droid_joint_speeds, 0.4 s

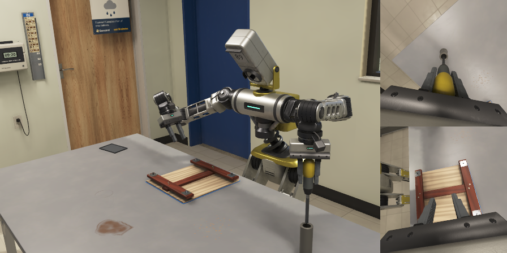R joints 40 56 -17 114 -77 101 -42, 379 -221 963, 0 58 -82, 100 0 0, 40. L joints 123 57 -119 49 -77 100 27, 480 539 1027, 1 1 -100, 62 -79 0, 34. Torso joints 339. Base. Camera 1418 1157 1529, -60 -75 -29, -77 64 -5

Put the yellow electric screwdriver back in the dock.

[0.01, 0.00, 0.00, -0.01, 0.00, 0.01, 0.00, 0.64, -0.06, 0.04, -0.12, 0.09, 0.07, -0.17, 0.03, 1.00, -0.003, 0.000, 0.000, 0.000]
